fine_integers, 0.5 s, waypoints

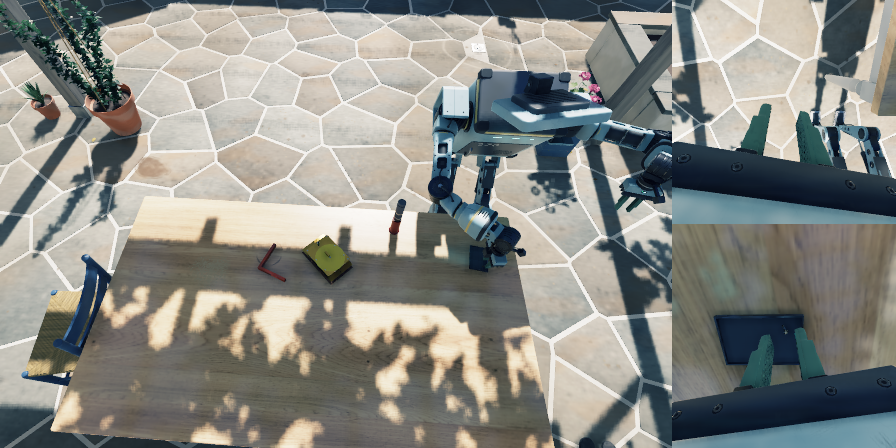R 597 -55 807, -1 1 -100, 100 7 -1, 26. L 441 395 1039, 15 0 -99, -23 -97 -3, 30. Base. Camera 1259 -648 2187, -50 -3 -86, -7 100 0
59693,-5523,80712,-21306,-22914,-9,2617,44107,39459,103928,-30947,3586,-2264,3017,0,0,0

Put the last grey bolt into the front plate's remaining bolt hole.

59635,-5256,79388,-21406,-22821,-10,2617,44096,39443,103938,-30951,3588,-2268,3017,0,-23,-1
